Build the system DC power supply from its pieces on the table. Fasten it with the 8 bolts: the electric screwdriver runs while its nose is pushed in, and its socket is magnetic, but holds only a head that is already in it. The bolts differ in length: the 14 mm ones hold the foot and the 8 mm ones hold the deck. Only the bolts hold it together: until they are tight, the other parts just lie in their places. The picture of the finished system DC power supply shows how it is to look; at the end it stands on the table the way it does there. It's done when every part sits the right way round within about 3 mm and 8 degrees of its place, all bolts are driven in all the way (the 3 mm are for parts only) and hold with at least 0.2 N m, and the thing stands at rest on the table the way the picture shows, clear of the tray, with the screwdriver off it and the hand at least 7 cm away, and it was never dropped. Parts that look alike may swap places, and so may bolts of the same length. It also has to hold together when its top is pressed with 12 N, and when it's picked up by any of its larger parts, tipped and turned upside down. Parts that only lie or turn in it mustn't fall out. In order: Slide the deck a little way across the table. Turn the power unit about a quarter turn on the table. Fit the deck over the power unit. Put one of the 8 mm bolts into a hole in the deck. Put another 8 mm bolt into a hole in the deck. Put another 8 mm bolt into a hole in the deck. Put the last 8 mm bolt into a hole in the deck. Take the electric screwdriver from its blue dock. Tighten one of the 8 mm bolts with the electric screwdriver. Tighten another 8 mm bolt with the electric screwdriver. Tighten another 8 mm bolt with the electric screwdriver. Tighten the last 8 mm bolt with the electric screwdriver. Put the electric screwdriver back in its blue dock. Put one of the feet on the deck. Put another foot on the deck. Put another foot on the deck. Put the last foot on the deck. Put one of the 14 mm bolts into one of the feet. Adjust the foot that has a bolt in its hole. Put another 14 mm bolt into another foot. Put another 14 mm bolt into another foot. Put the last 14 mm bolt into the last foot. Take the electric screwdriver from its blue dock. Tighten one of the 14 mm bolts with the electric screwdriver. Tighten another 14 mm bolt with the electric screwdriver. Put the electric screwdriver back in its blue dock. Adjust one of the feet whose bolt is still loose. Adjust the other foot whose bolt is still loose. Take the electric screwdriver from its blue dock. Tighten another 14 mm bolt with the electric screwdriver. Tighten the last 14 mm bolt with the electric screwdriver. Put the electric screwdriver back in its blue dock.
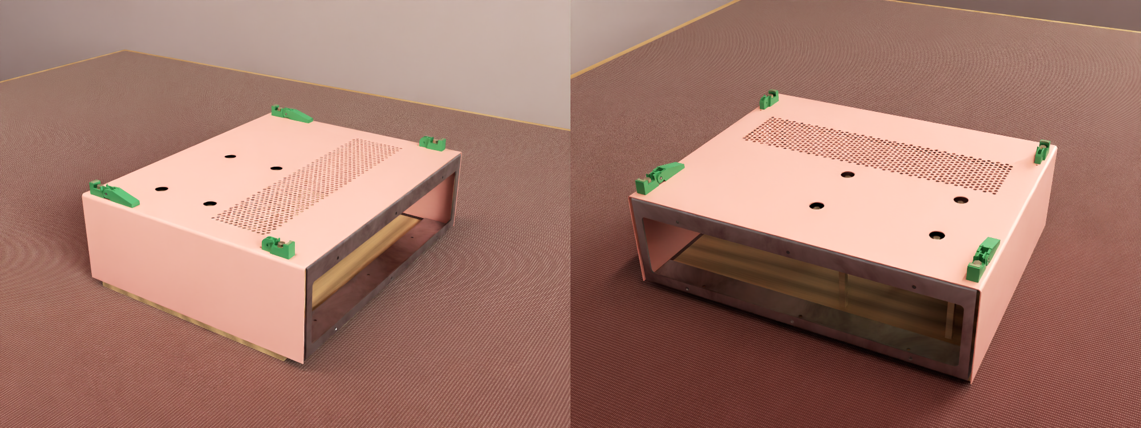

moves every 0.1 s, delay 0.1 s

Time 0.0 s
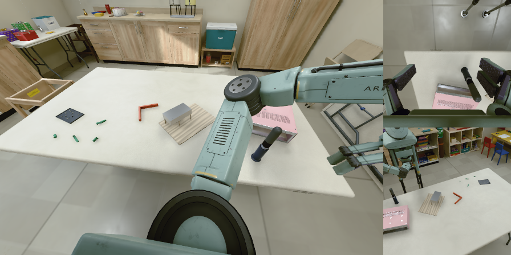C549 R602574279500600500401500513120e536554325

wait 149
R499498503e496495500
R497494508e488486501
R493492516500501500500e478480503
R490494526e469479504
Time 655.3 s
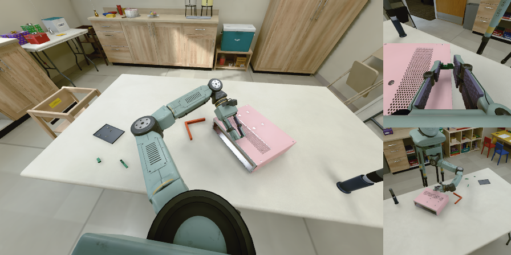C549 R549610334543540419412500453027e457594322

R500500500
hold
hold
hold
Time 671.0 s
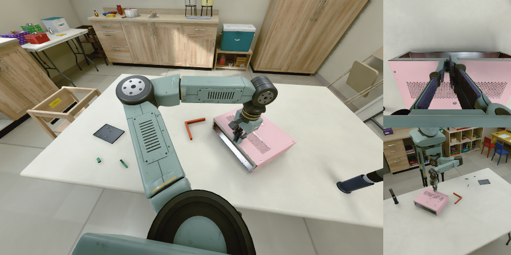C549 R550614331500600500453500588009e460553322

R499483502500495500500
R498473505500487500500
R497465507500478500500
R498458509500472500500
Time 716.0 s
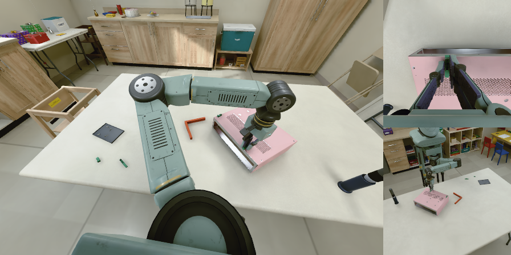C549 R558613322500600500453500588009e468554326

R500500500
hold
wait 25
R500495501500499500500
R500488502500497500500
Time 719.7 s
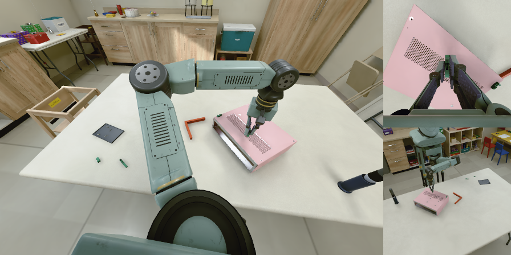C549 R562604338499600499405500531009e473545325

R508501526501469500500
R507500525501470500500
R507499525500470500500
R507499525500470499500
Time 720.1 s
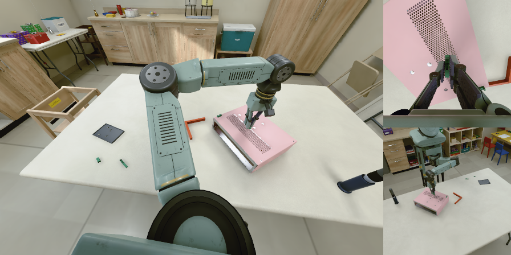C549 R565605349499600499401499485009e478546327

R508500526501469499500
R508501525501470500500
R508500525501471500500
R507500525501471500500
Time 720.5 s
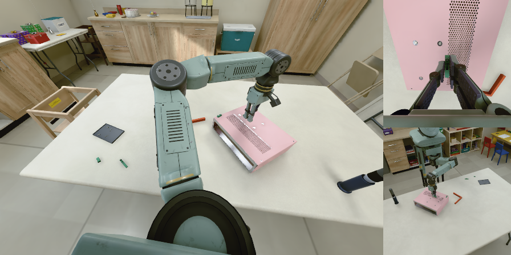C549 R568605361500600499419499442009e484545328

R506500526501469500500
R506500525500470500500
R507500525500470500500
R508500525501469500500
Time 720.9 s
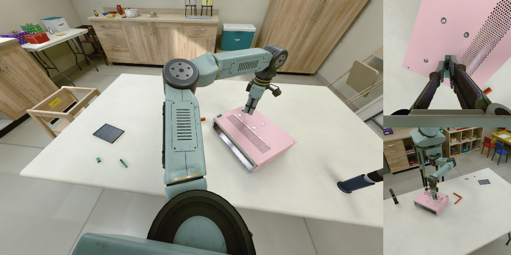C549 R571605372500600498454499411009e492545329

R507501525501469500500
R507501524501470500500
R507501524501470500500
R507501524501470500500
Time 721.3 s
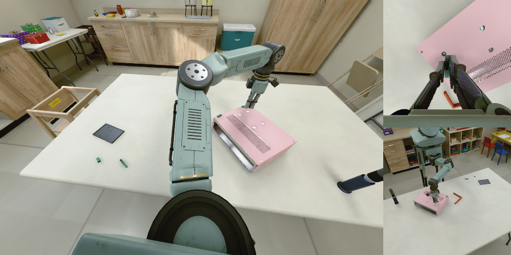C549 R574605383500600499500499400009e501547330

R507502525501470500500
R507503524501471500500
R505505518501476500500
R503507511501483500500
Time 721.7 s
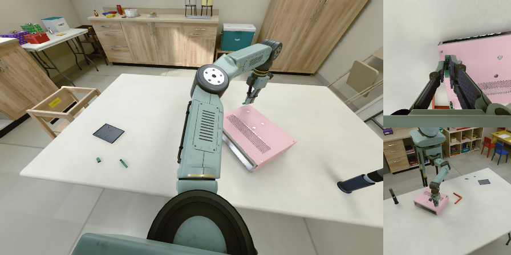C549 R577606393500600499541499409009e512550331

R501506506501491500500
hold
hold
hold
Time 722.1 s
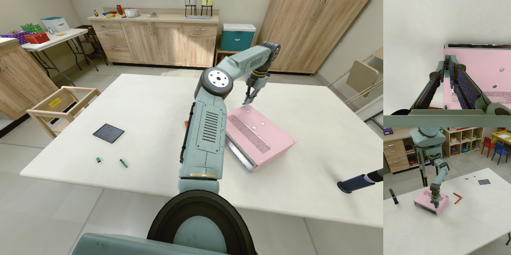C549 R577608394500600500549500413009e513551331

hold
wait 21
R500501500
R501506500
R501510500
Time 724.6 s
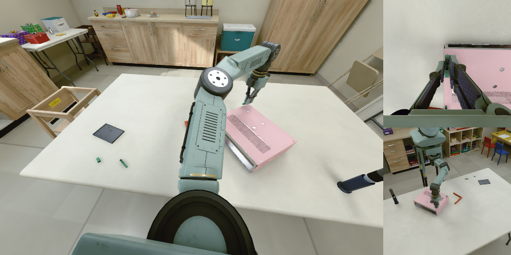C549 R577609394500600500548500412009e513552331

R500511501
R499511501
R500509500
R500505500
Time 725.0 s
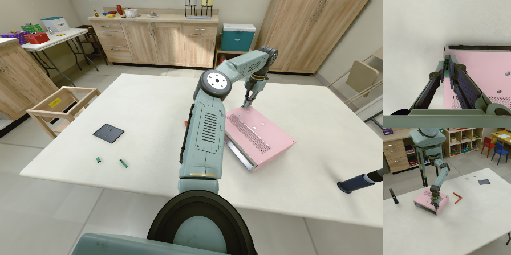C549 R577613395500600500548500412009e512554331

R500502500
hold
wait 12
R500501500500499500509
hold
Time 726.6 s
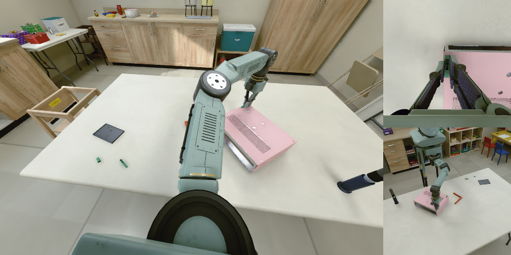C549 R577614395500600500549500413009e512554332

hold
hold
hold
hold
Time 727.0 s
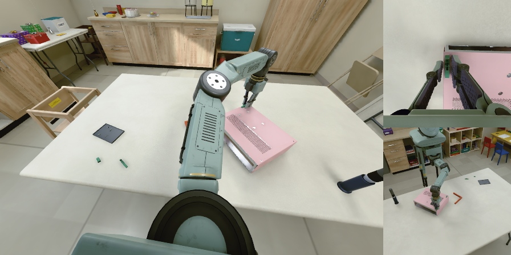C549 R577614395500600500549500413018e512554331

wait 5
R500498500500500500504
R500494500
R500491500500500500507
R500490500
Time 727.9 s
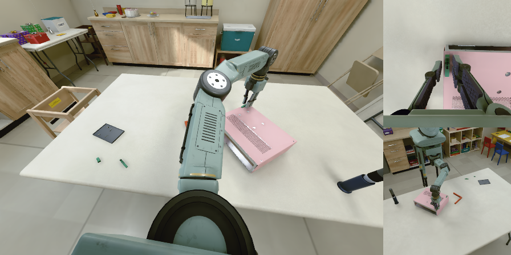C549 R577612395500600500549500413027e513553331

R500492500
hold
hold
hold
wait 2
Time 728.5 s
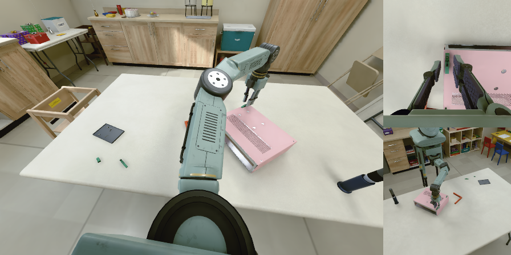C549 R577610395500600500549500413026e513552331

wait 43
R500499500
R500495500
R500491500
R500487500
R500485500
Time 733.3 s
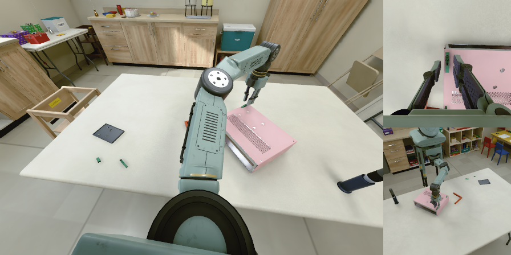C549 R577607395500600500549500413026e514551330

R500487500
R501492500
R501497500
R500499500
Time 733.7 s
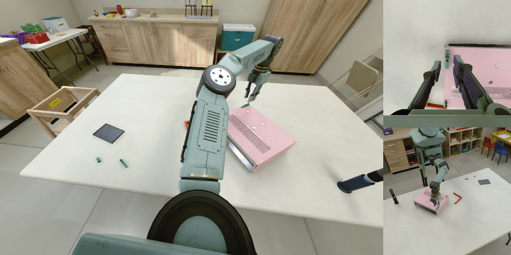C549 R577602395500600500549500413027e515549330

hold
hold
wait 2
B495500500
B482501500
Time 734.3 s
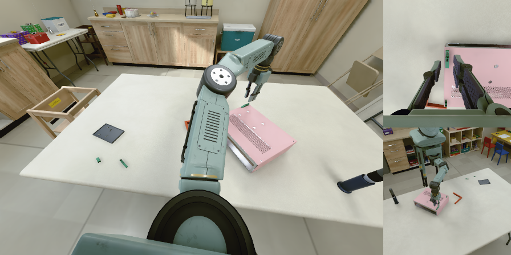C549 R577602395500600500549500413027e515549329

B466501500
B455502500
B451502500
B457502500
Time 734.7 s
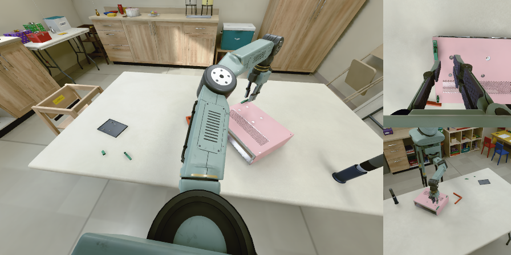C549 R577602395500600500549500413027e514549327

B470501501
B487500501
hold
hold
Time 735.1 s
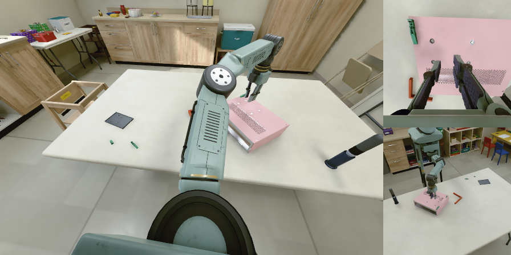C549 R577602395500600500549500413027e515549330

hold
hold
hold
hold
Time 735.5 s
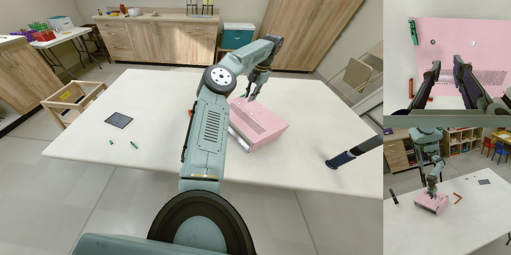C549 R577602395500600500549500413027e515549330

hold
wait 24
R496498499500501500500
R490496497500502500500
R481494494500504500500
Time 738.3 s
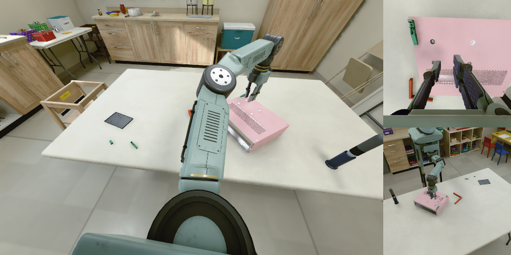C549 R576602394500600500548500412026e512548330

R472494491500506500500
R464495488500507500500
R458497485499508500500
R455498483499509500500e448497494
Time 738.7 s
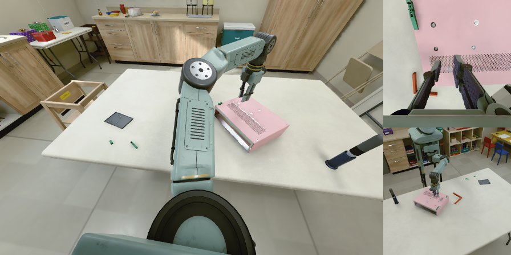C549 R563599390500600501540501408026e493543329

R453500484499510500500
R454500485499509500500e452502489
R454499485499509500500
R454499486499509500500
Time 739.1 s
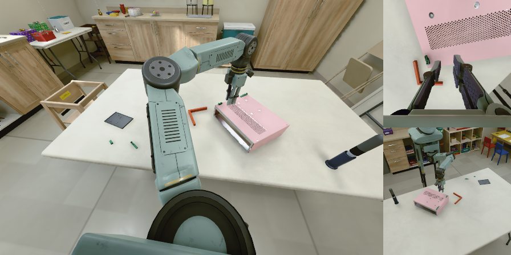C549 R542599383500600501527501404027e470543323

R454499486499509500500
R453499485499509500500
R455499484499509500500
R455500484499509501500
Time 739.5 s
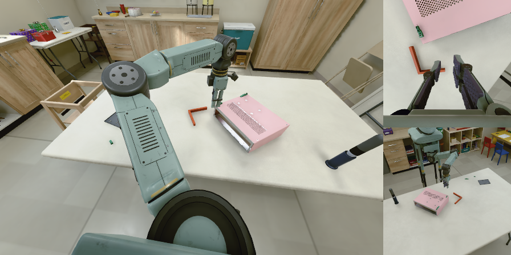C549 R522598376501600501513501401027e453542314

R454501485499510501500
R454501485499510500500
R454500485499509500500
R454500485499509500500
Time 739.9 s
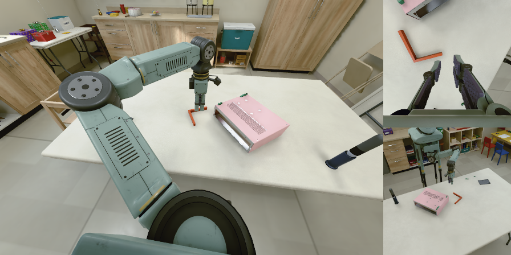C549 R502598369500600500498500400027e438544302

R455500485499509500500
R455501486500509501500
R455500486500509501500
R455500486499509500500
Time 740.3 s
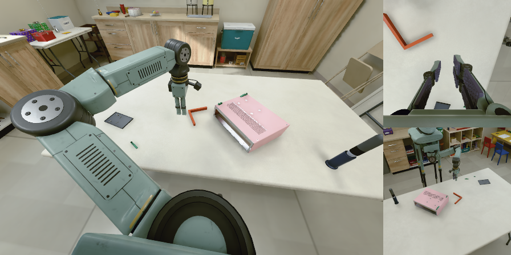C549 R481599362500600501484501401026e427547288

R452500485499509500500
R453500484500509501500
R454500483500509501504
R456501485500509500500
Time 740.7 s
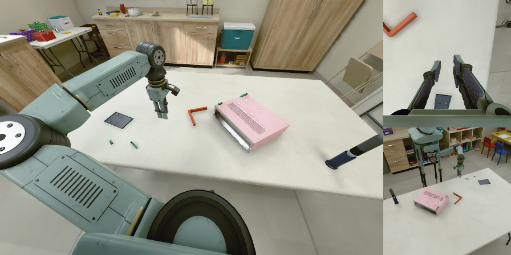C549 R461598355500600500470500405027e419550274

R454502486499509500500
R455507486499509501500
R458514487500510501497
R462524488500510500500
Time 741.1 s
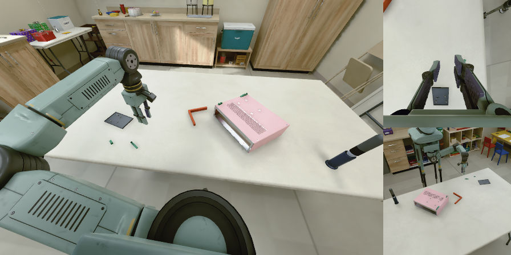C549 R441601349500600500457500410030e414556262

R468533489500510500500
R474539491500510501500
R479542492500510501500
R482540493500509501500
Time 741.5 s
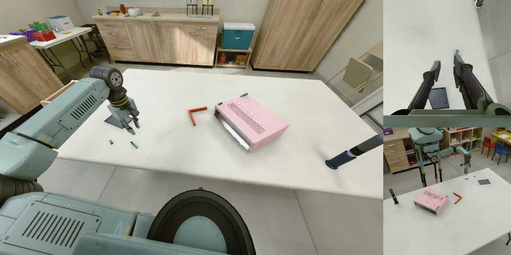C549 R427616344500600500443500418028e411565255

R485536494500507500500
R489526496500505500500
R492518497500504500500
R495510499500502501500
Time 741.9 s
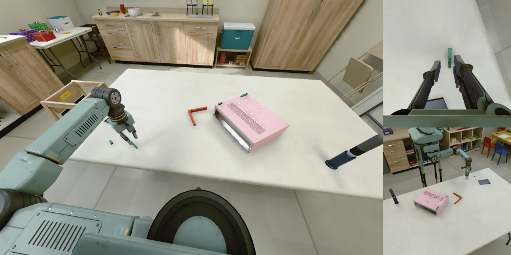C549 R421630342500600500435500424028e410572252

hold
hold
hold
hold
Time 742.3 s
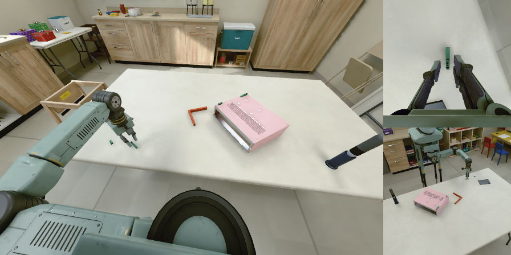C549 R421631342500600500434500425028e410572252

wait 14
R500502500500500500494
R499507500
R498511500500499500493
R498511500
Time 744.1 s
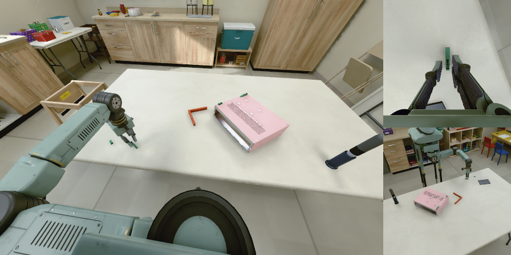C549 R420634342500600500435500424020e410573252

R499510499
R499508499
R499505499
R499502500
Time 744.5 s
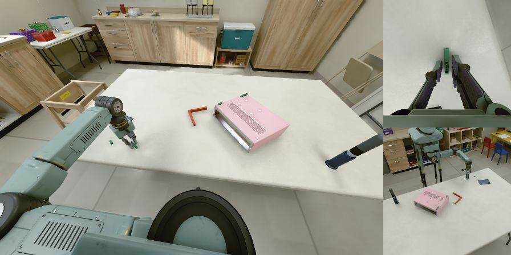C549 R420638342500600500435500424020e410575252

R500501500
R500500500500500500487
R500500500
hold
hold
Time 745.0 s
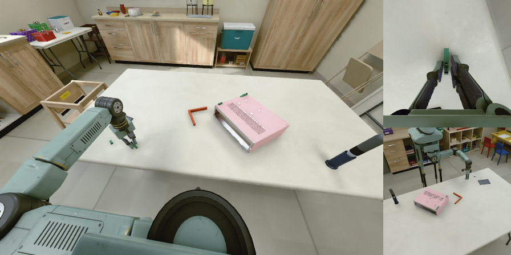C549 R420638342500600500435500424009e410575252

hold
hold
R500500500500500500497
hold
hold
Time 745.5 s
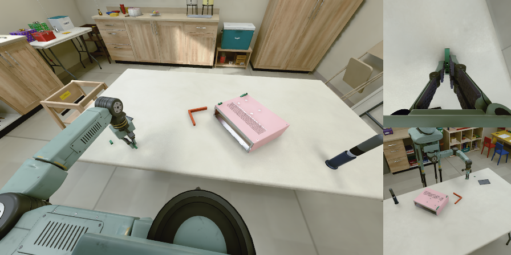C549 R420638342500600500435500424009e410575252

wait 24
R500499500
R501493501
R502486501500501500500
R506477501500505500500
